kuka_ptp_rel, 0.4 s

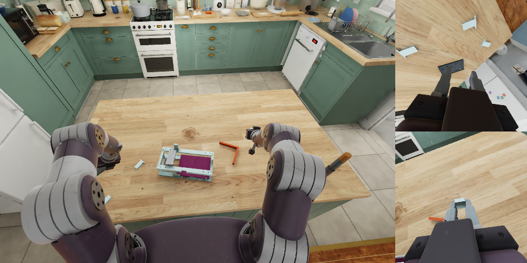R joints 21 46 56 48 -20 -20 14, 631 -380 173, 75 -16 -64, -21 -98 0, 22. L joints 17 26 59 66 116 -29 65, 460 406 190, 10 48 -87, -44 81 39, 44. Torso joints 824. Base. Camera 20 -7 936, 64 -6 -76, -9 -100 0

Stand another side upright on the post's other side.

R: GRIP(19.8)
L: PTP_REL {A1 1.14, A2 11.51, A3 0.61, A4 -12.68, A5 6.96, A6 -10.54, A7 25.55}
